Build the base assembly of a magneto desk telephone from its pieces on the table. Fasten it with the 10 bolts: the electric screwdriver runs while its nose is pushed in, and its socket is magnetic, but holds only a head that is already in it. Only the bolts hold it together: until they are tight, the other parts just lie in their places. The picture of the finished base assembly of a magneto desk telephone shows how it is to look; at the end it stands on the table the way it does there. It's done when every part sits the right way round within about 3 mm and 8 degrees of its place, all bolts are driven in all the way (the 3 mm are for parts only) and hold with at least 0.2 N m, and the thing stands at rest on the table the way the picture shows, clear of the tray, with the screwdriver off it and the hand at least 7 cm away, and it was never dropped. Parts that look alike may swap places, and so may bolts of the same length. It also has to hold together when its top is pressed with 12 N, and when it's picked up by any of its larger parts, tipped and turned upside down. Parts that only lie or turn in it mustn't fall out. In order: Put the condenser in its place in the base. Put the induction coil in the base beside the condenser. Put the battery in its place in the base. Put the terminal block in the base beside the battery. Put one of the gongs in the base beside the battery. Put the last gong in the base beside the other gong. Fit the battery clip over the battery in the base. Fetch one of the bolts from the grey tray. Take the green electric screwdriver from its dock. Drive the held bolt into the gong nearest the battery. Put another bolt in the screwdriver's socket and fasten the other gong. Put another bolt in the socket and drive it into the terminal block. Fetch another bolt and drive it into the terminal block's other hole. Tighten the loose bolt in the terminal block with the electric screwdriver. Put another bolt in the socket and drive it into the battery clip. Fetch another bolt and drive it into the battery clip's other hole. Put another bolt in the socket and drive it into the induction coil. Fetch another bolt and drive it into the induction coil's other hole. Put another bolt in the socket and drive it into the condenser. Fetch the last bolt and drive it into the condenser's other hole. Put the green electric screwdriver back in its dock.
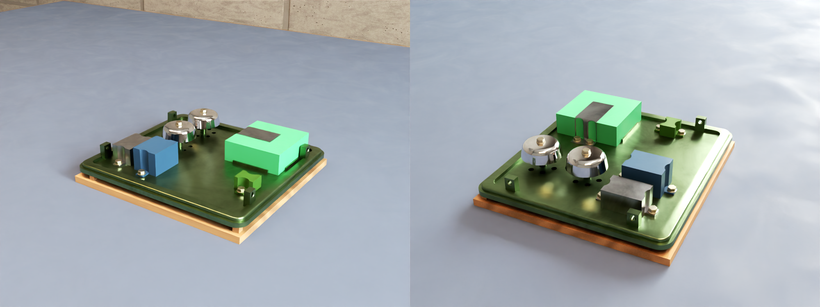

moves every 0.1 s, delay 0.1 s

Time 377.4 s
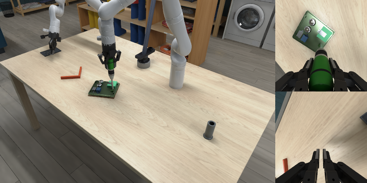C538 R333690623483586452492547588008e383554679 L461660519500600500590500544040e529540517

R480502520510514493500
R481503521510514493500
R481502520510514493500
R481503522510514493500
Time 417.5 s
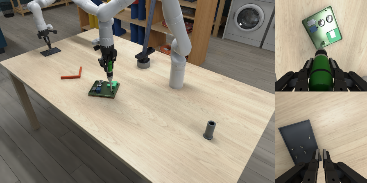C538 R319691649511599500549494413008e364594705 L459660514500600500557500582040e527540517

R472518514500494509500
R483522507500496505500
R492519503e496513503
R497513500
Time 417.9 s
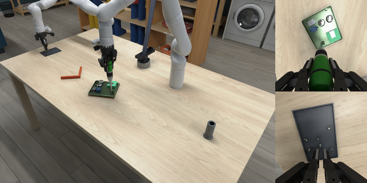C538 R310697655502600501556499417008e363598708 L459660514500600500557500582040e527540517

R499507499
R500503499500500501500
hold
hold
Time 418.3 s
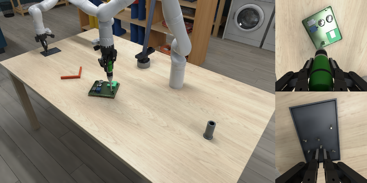C538 R309701655501600501557500418008e362601708 L459660514500600500557500582040e527540517

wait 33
R500500500500501500500
R500501500500503500500 L500500501
R500502501501505500500 L500501501
R500503501501504500500 L500501501
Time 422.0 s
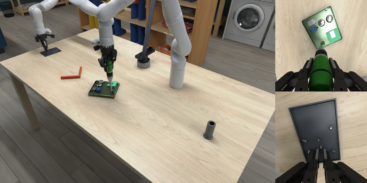C538 R309701655501600501556500417008e362600708 L459660514500600500557500582040e527540517

R500504500
R500504499 L499500500
R500503499
L500500501
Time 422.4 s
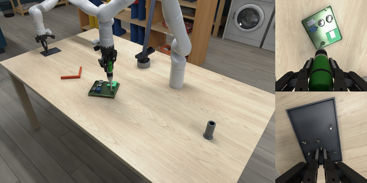C538 R309703655501600502552501415008e362601707 L459661514500600500557500582040e527541517

R500501500 L499499502
R500501500
R500501500500500500492
L501499499
